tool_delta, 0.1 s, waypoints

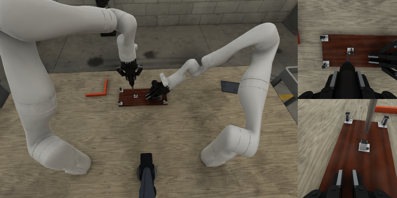R 5 774 526, -77 61 -18, -23 0 97, 13. L -97 606 539, -1 100 4, 100 0 6, 28. Camera 813, 0 84 55, 100 0 0

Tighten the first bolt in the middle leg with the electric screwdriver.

R498500501500499500500 L501501500500500500472
